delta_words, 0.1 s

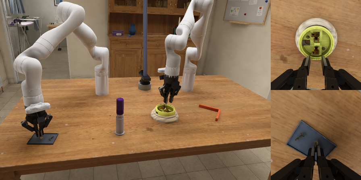R -412 534 731, 0 100 0, -77 0 -63, 4. L 203 455 965, 0 100 1, 90 0 43, 27. Camera 578, 2 39 92, 100 -4 0

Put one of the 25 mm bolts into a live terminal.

R right 1 up 19 away 1 tipaway 0 close 2
